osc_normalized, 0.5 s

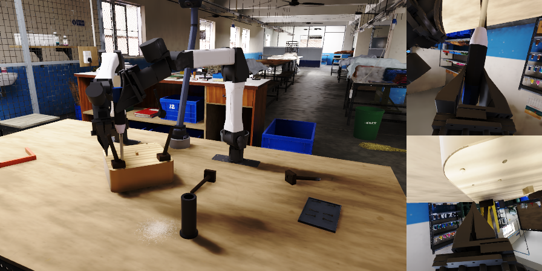R 421 -65 860, 52 54 -67, -72 69 0, 0. L 456 33 1034, 67 -62 -42, 69 72 4, 34. Camera 1135 604 1220, -88 -37 -30, -39 92 2

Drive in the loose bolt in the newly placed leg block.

[0.000, 0.000, 0.000, 0.000, 0.000, 0.000, 1.00, 0.012, -0.022, 0.000, 0.008, -0.006, 0.005, 0.36]
